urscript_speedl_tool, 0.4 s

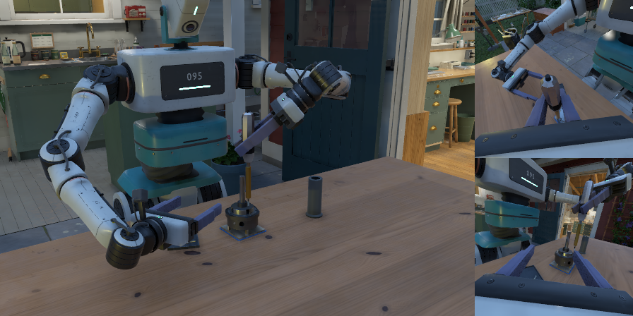R -103 426 981, 43 6 90, 90 0 -43, 100. L 4 303 1046, -77 64 -3, -4 0 100, 30. Base. Camera 540, 0 30 95, 100 1 0

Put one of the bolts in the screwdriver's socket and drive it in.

speedl(in_tool([0.000, 0.000, 0.000, 0.00, 0.00, 0.00]), a=5) # right
rq_move(56) # right
speedl(in_tool([-0.038, 0.005, 0.025, 0.00, 0.00, 0.00]), a=5) # left
rq_move(254) # left
set_base([0.000, 0.000, 0.000])
